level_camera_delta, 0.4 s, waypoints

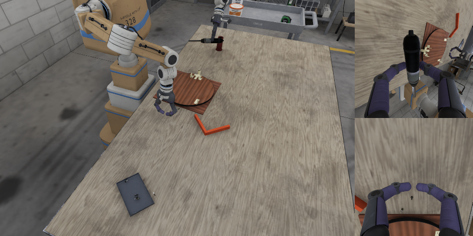R -56 798 807, -7 99 -12, -88 0 47, 9, tips 0 -13 130, 0 12 130. L 223 663 1333, -21 78 -59, -16 -62 -76, 24, tips 0 18 145, 0 -22 146. Base. Camera 824, 1 71 70, 100 -1 0

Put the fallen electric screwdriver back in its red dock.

R500500500500500500499i500500500 L508483518479470536485t500477489i500534484 B500500500
